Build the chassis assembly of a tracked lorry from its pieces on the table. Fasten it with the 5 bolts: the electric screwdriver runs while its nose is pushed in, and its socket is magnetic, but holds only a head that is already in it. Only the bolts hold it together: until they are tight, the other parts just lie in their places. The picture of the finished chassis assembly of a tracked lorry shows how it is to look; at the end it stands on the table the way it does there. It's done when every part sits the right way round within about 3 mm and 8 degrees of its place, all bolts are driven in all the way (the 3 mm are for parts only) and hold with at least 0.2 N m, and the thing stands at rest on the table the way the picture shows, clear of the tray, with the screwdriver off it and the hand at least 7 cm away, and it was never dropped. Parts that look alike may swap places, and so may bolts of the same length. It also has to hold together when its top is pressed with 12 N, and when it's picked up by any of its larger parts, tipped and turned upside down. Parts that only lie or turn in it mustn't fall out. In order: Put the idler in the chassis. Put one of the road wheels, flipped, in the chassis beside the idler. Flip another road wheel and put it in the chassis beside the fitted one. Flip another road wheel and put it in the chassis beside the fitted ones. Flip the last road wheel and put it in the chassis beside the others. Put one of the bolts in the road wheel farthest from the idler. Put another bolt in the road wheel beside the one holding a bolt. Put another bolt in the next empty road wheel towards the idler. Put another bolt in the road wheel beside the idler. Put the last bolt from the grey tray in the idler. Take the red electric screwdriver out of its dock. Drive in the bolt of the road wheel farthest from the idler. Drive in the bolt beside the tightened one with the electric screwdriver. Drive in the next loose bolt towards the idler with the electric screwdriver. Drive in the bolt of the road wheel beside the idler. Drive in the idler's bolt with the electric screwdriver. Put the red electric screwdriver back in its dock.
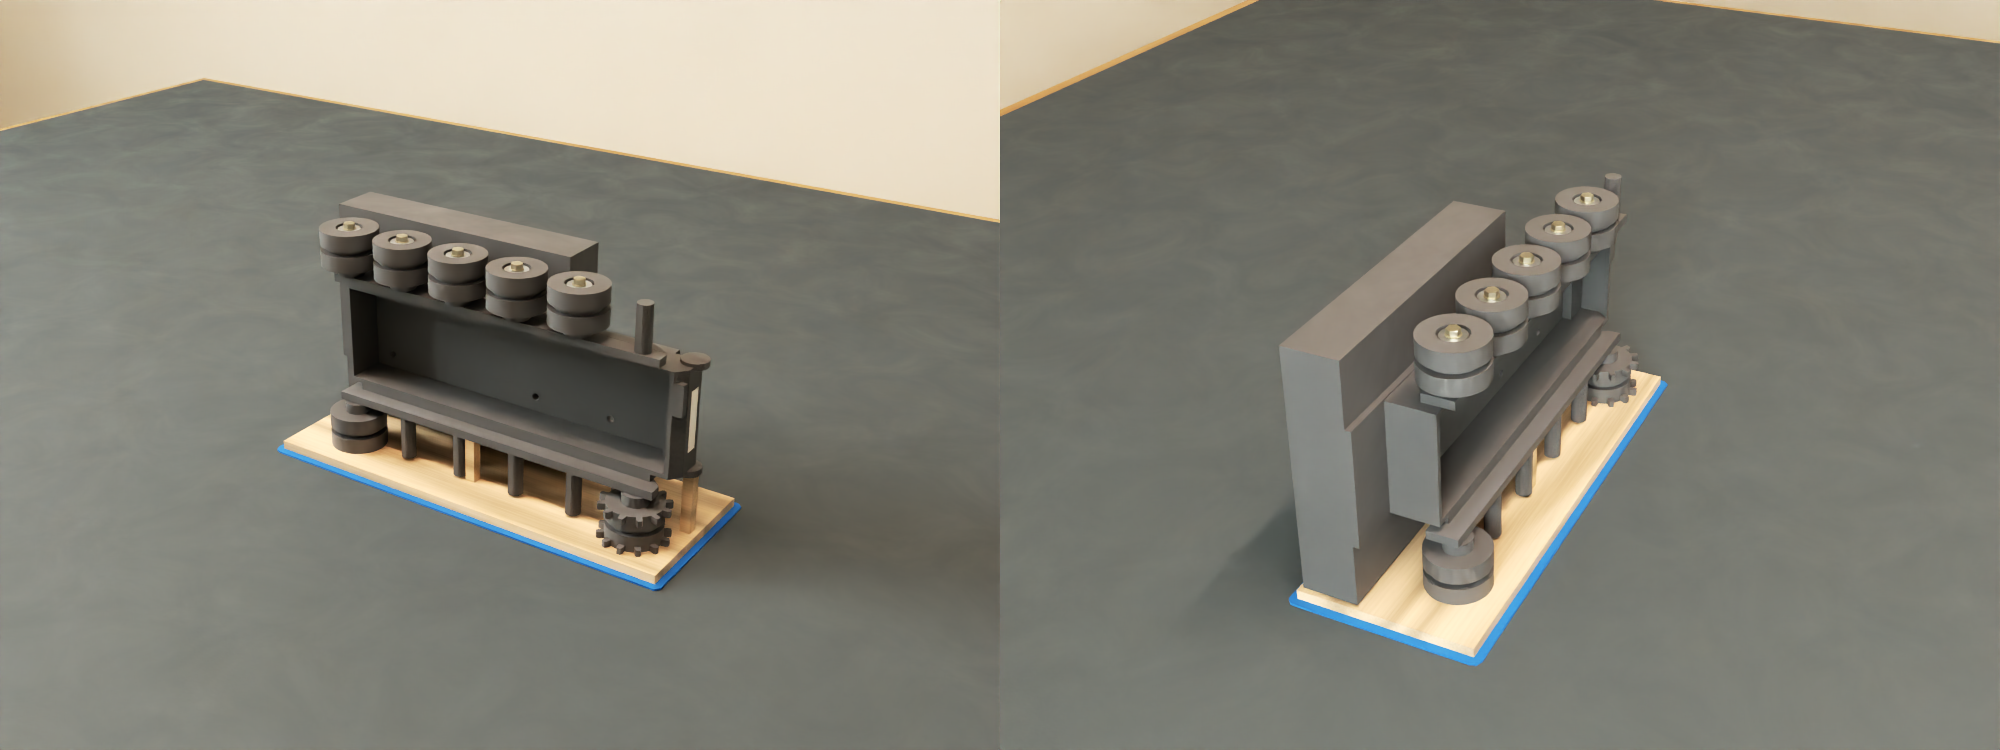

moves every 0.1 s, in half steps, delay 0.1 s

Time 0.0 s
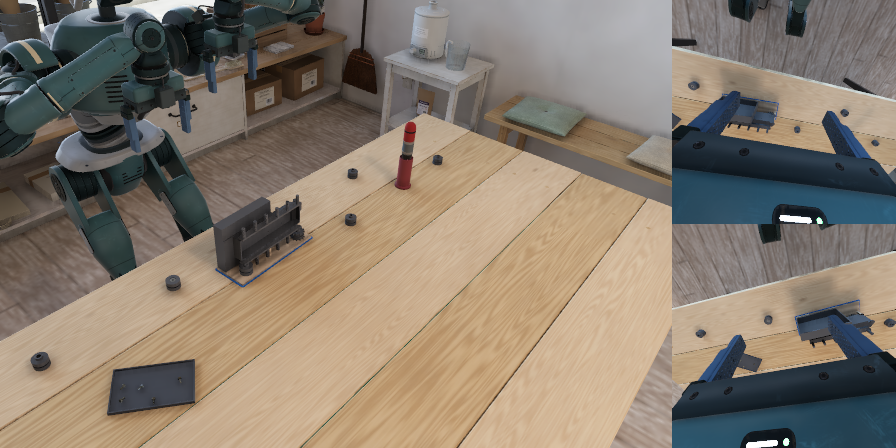C536 R415636501499600498565502576110e356614466 L442628558502600501565498576110e478597620

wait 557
B501501500
B502504500
B505509500
B509515500
B512520500
B514524500
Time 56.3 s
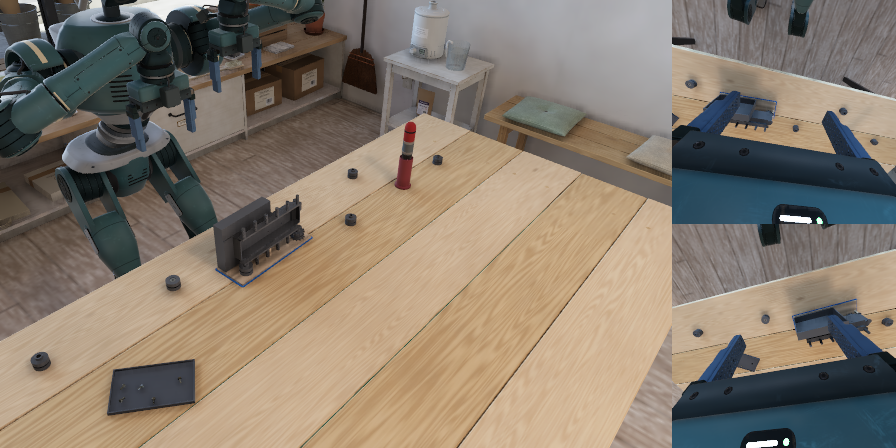C536 R418636503499600498565501576110e360614467 L445628559502600501565498576110e482597622

B516528500
B519531500
B521534500
B521536500
B522538500
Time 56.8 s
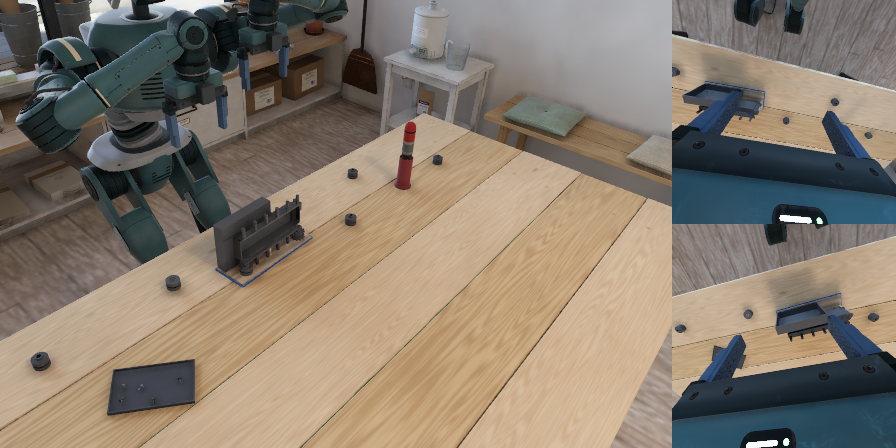C536 R437636509499600499565502576110e381614474 L464629566502600501565498576110e502597629

B522538500
B522538500
B522537500
B521535500
B519532500
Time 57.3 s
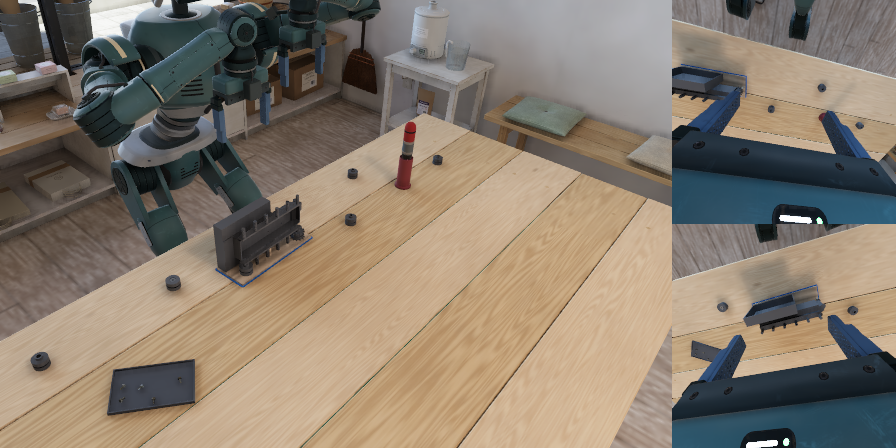C536 R459636516499600498565502576110e402614482 L486628573502600501565498576110e524597636

B517529500
B515526500
B513522500
B510517500
B507512500
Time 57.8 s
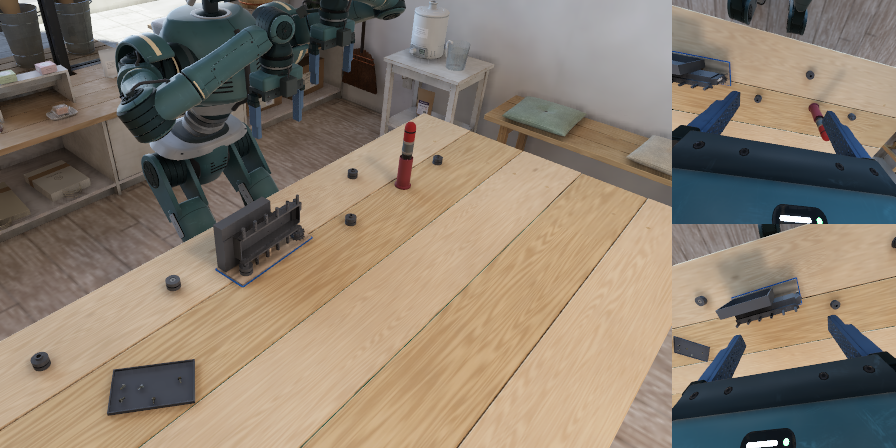C536 R474636522499600498565502576110e416614486 L501629579502600501565498576110e538597641

B504506500
hold
hold
hold
hold
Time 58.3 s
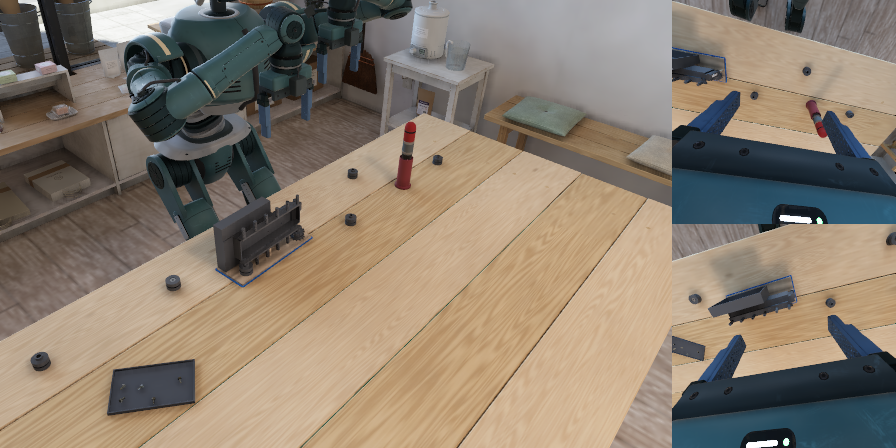C536 R476636522499600498565502576110e418614487 L503628579502600501565498576110e540597641

hold
hold
hold
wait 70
R500500500500500500460 L500500500500500500460
R490506493500504500460e484496495 L510506507500496500460e501498516
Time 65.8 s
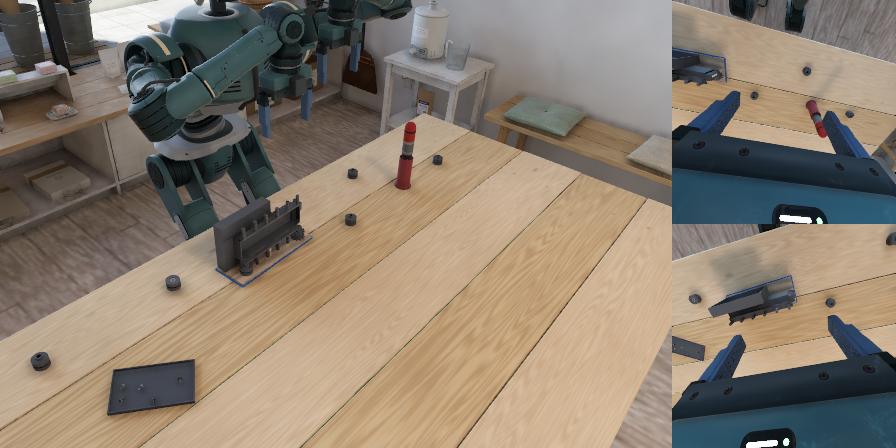C536 R477636522499600498565502576105e418614487 L504628579502600501565498576104e540597641

R477514481500512500460e459490488 L525514516500492500460e500496538
R458524465500522500462e427484484 L550526529500486500463
R441532450500528500500e399480484 L572536538500480500500
R428538440500534500500e383480489 L585542543500476500500
R424540439500536500500e385496495 L587544547500476500500
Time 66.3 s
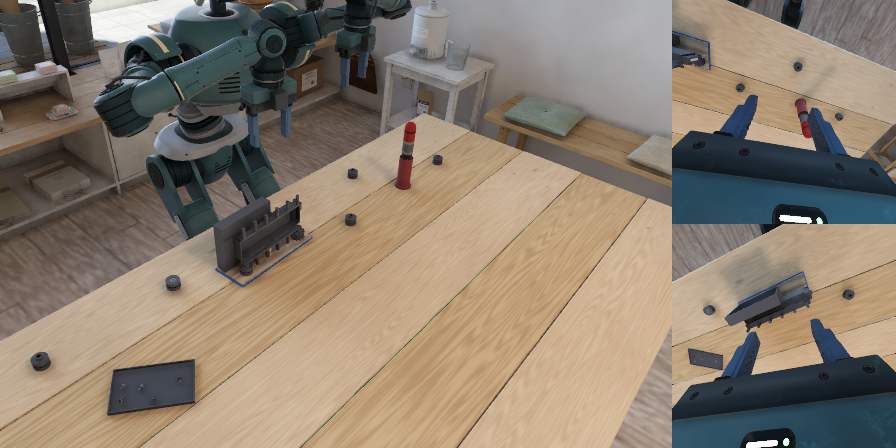C536 R464643512499600498579502561060e398610484 L518636587501600501554498584059e541602656

R422542441500536500500 L589544549500476500500
R424544441500536500500 L593544544500474498500
R426544436500538500500 L593544542502474498500
R426546434500538502500 L589548543502474500500e489526551
R424544435500536502500 L589548543500474500500
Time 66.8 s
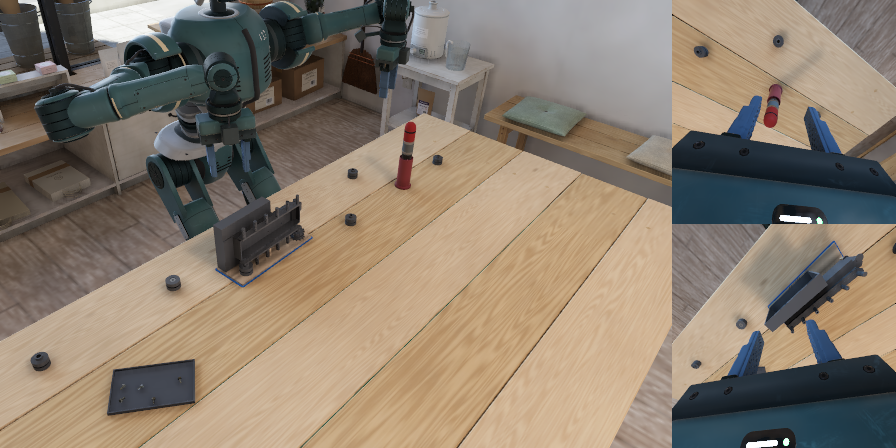C536 R444654495499600499595501531058e371618486 L542648599501600502533498594058e540612672

R422542437500536500500 L591548542500474498500
R426546438500536500500 L591546542500476498500
R432556440498534500500 L589544545500476498500
R439570446498530502500 L587550547500476500500
R443580451500526502500 L583558545500476500500
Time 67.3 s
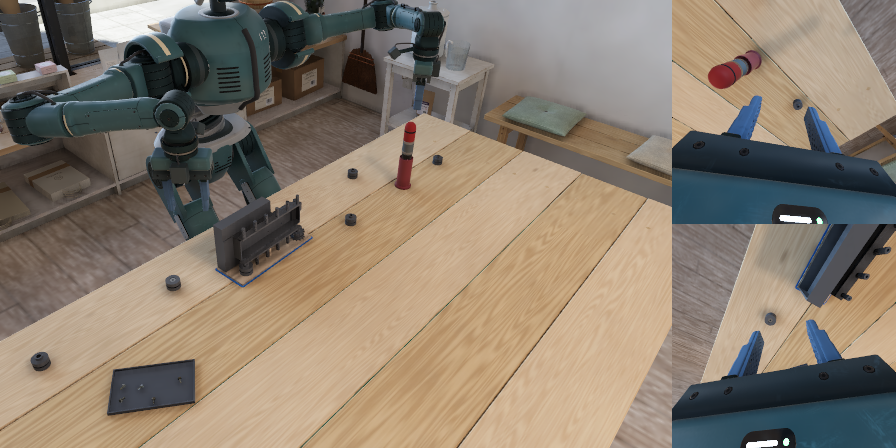C536 R425669479498600500600502500058e352624494 L565660611500600502511498599058e537618680

R455588459500520500500 L575570541500480498500
R468594466498516500500 L566582536500482498500
R477598479498512500500 L554592529500484498500
R483598489500508500500 L541598521500488498500
R490584495 L529602514500492500500
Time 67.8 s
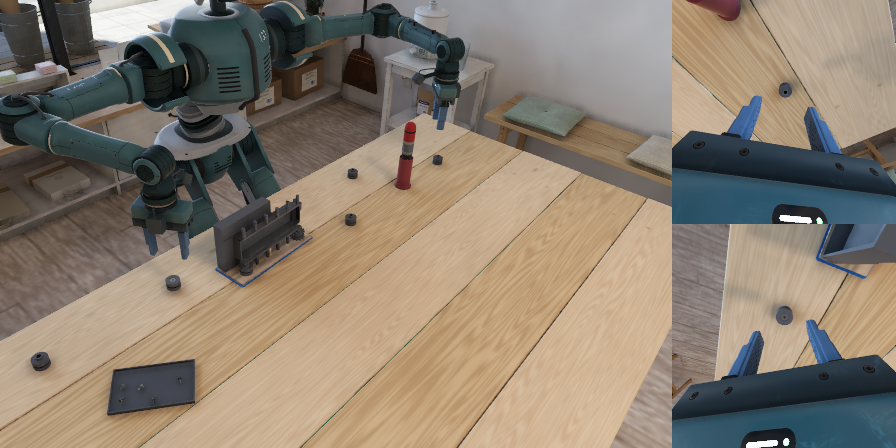C536 R417691472498600500599502487058e347625497 L581680620500600502496498600058e537623682

R498564498 L519604509500494500500
R502536500 L510588503
R502514500 L504562500
L500532500e502502494
Re498500500 L500512500
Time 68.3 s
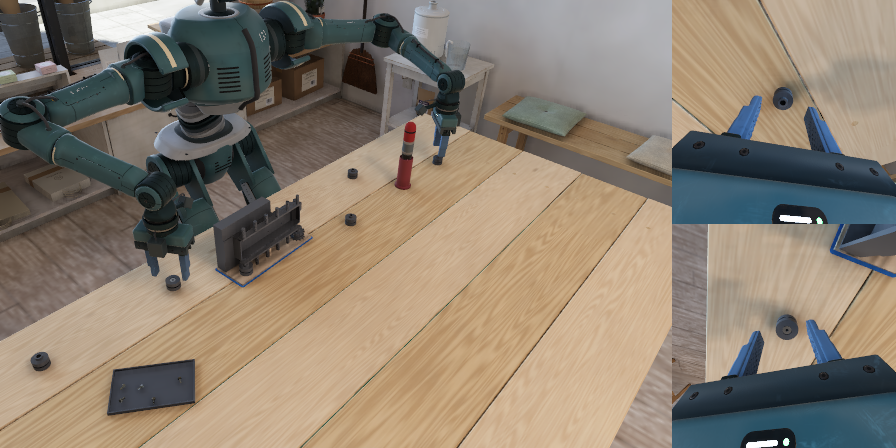C536 R416702471498600500599502486058e348626496 L584702622500600503492497600058e538629679

Le500496500
hold
hold
hold
L500500500
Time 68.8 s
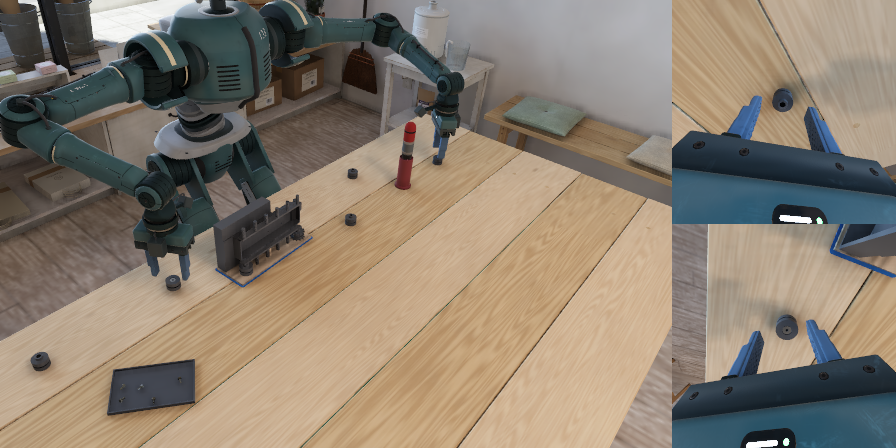C536 R417702471498600500599502486058e348626496 L584702622500600502492498600058e538629679

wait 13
R500504500
R502514496
R504524494500502500486
R504528496
R504524498500500500465
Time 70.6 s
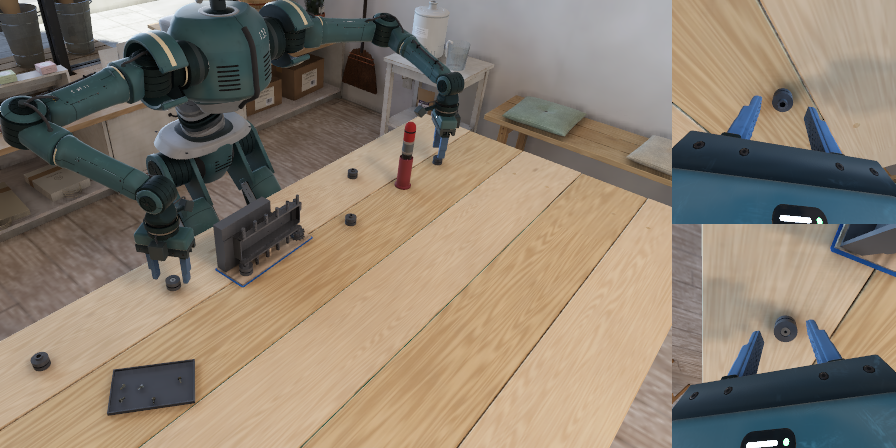C536 R417706470498600500599502485051e350627495 L584702622500600502492498600058e538629679

hold
hold
R500500500
hold
hold
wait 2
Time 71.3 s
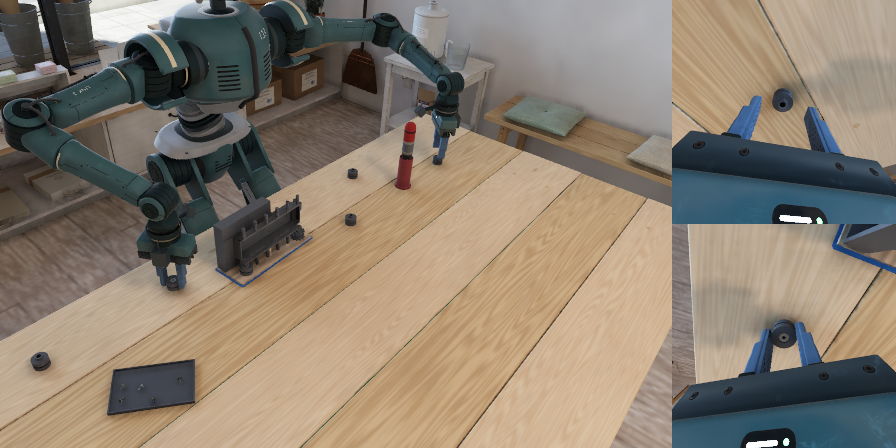C536 R417708470498600500599502486030e351627495 L584702622500600502492498600058e538629679

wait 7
R500498500
R500480498
R502458498
R506432502500502500500
R512416507500506500500
R525408511500512500500
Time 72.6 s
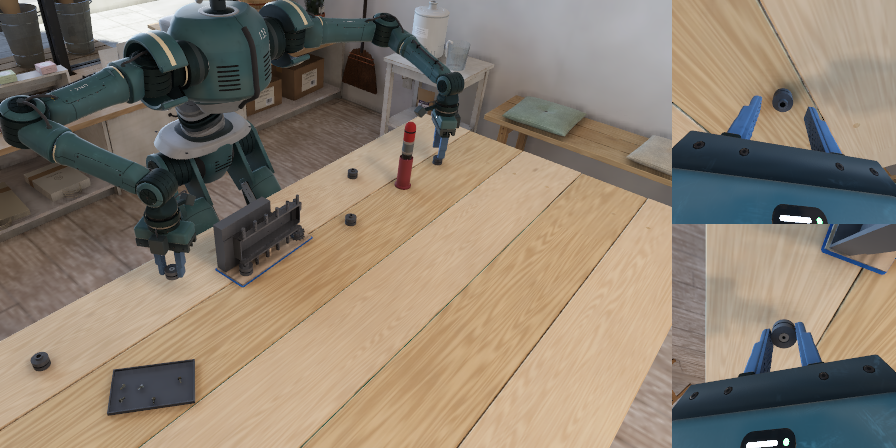C536 R419695470498600500599501484030e349625496 L584702622500600502492498600058e538629679

R541410516500518500500
R557414521500522500500
R568420526500526500500
R574422528500528500500
R578422527500530500500e574482465
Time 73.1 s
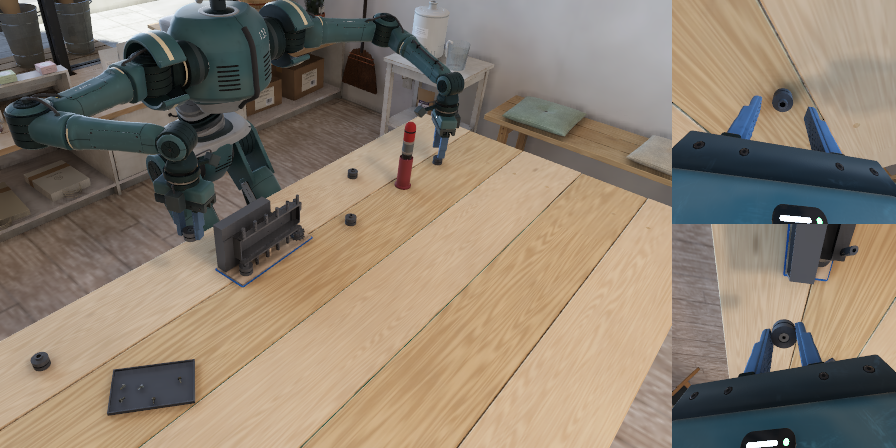C536 R433673476499600500593501464030e359624490 L584702622500600502492498600058e538629679

R580426531500532500500
R580442533500532500500
R574488530502530500500e573490479
R565530520502526500500 Le498508502
R541552512500516500500
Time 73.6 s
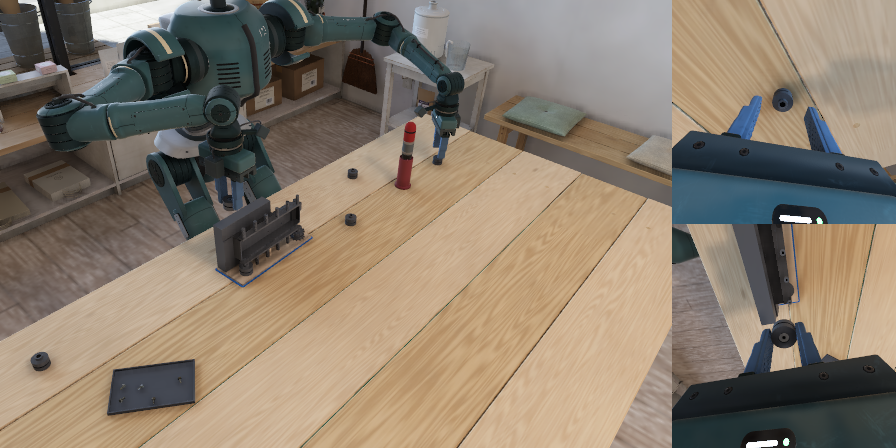C536 R452664484498600501580502440030e379621483 L584702622501600502492498600058e538628679

R516550505
R504534502
R500520500
R500512500
R498506502
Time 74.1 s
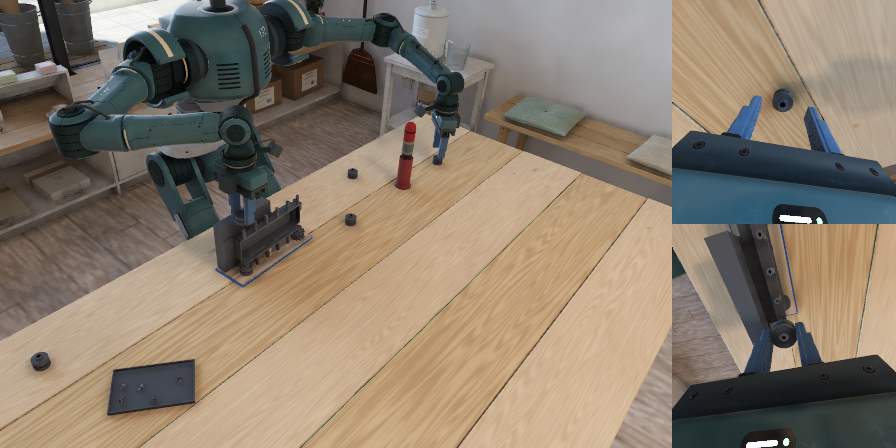C536 R455672484498600500578502438030e380623483 L584702622500600502492498600058e538629679

R498504502
hold
hold
R500500500
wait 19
R500502500
R502506498
R502508498
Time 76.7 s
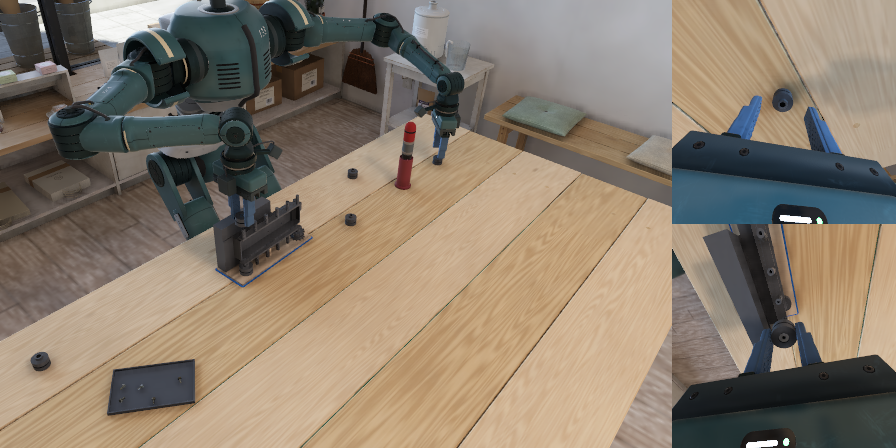C536 R454673485498600500578502438030e380624483 L584702622500600502492498600058e538629679

R502508498
R500508498
R500510498
R498512498
R498512500
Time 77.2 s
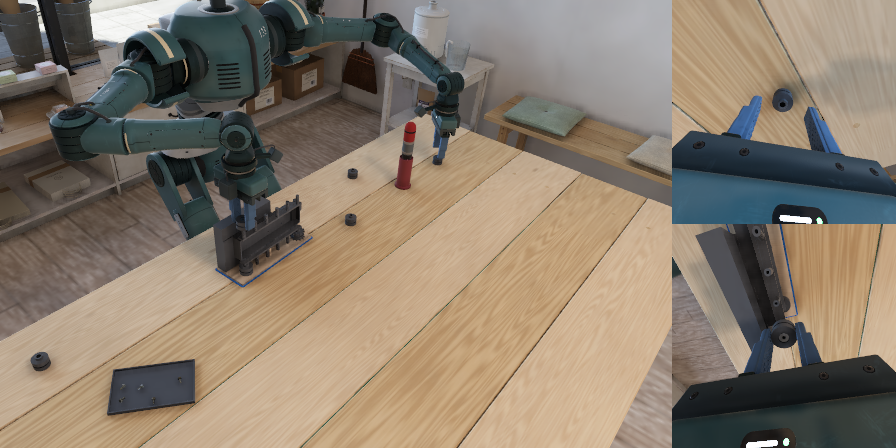C536 R455676484498600501578502438030e380625483 L584702622500600502492498600058e538629679

R498516500
R498520500
R500502498500500500500
hold
R500502500
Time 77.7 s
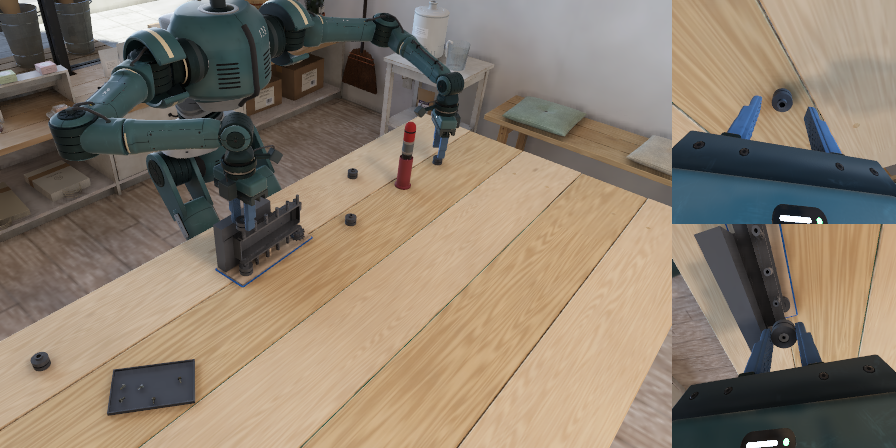C536 R455676484499600500578501438030e380625483 L584702622500600502492498600058e538629679

hold
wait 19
R498500500
R498498500
hold
R498496502
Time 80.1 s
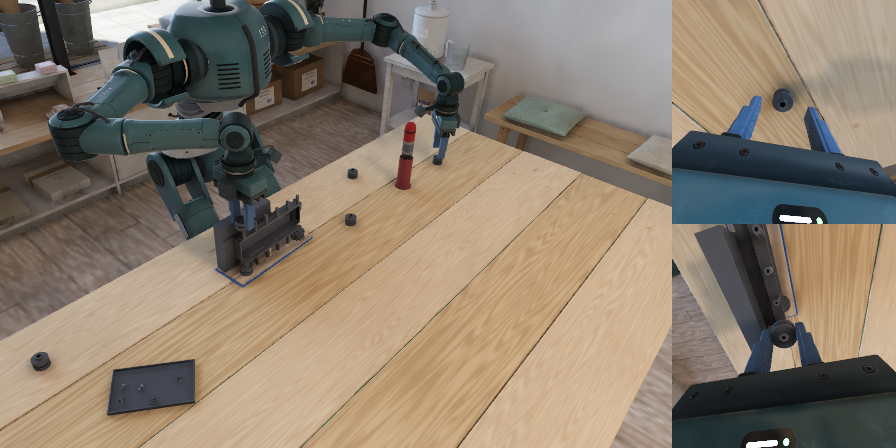C536 R455675484499600500578501438030e380625483 L584702622500600502492498600058e538629679

R498498502
R500502500
hold
R502502500
hold
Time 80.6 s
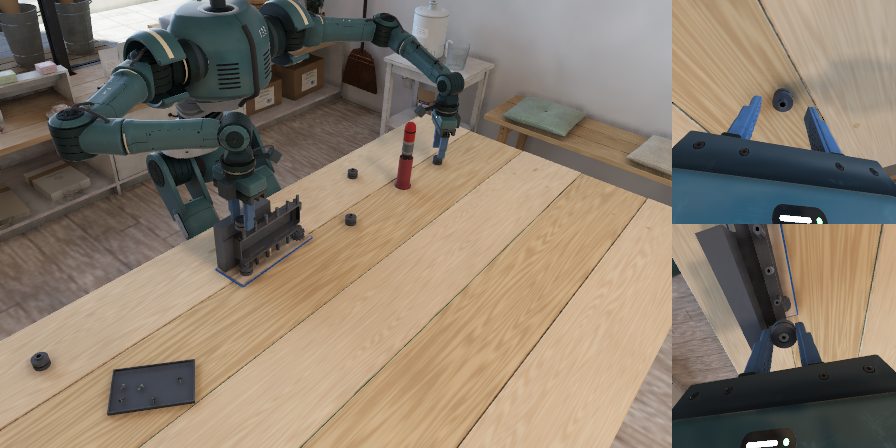C536 R454676484499600500578501438030e379625483 L584702622500600502492498600058e538629679

R500500502
R498504502
R498508500
R500510500
R502512500
R502512500
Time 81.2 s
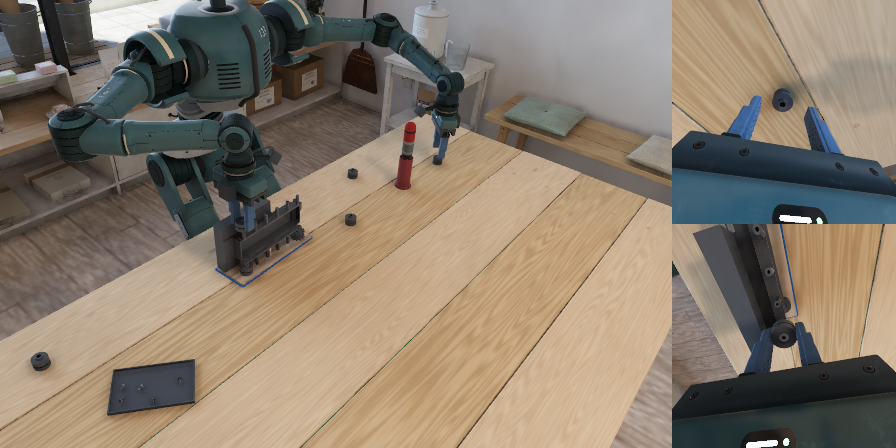C536 R454677484499600500578501438030e380625483 L584702622500600502492498600058e538629679

R500512500
R500512500
R500512500
R500510500
R500510502
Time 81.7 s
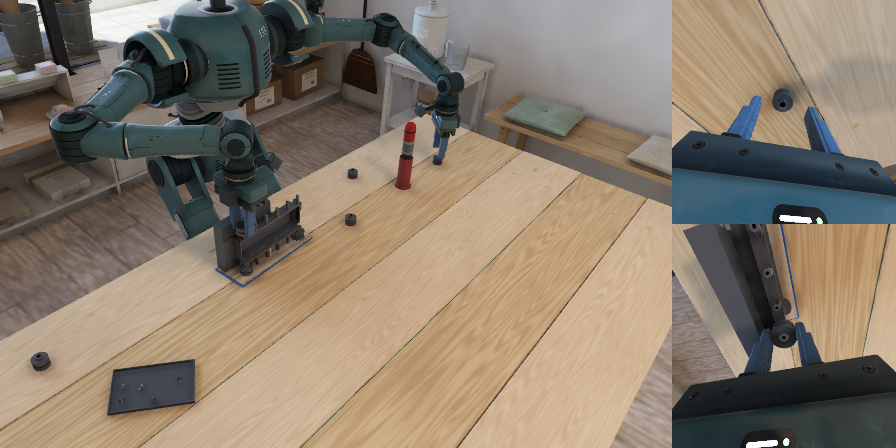C536 R455680484499600500578501438030e380626483 L584702622500600502492498600058e538629679

R500508502
hold
hold
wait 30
R500500502502500500514 L500504500
R500500502502500500506 L502516500
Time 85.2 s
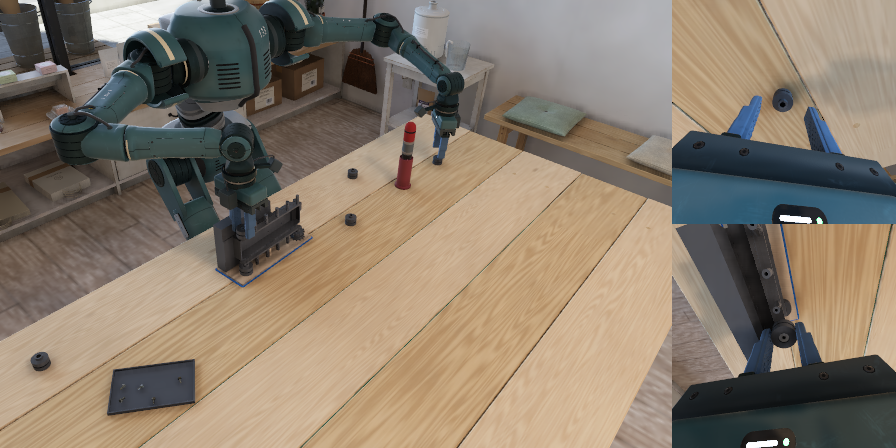C536 R455681484499600500578501438030e380627483 L584702622500600502492498600058e538629679

R500500500 L502526500
L502530500
L500528500500500500486
L500524500
L500518500500500500462
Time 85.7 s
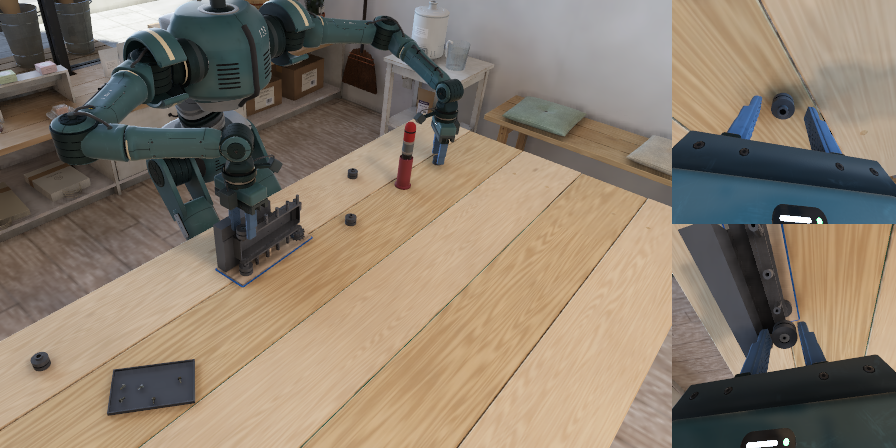C536 R455682485499600501578501438036e380627483 L585708622500600502492498600058e538631678

L500510500
hold
hold
hold
hold
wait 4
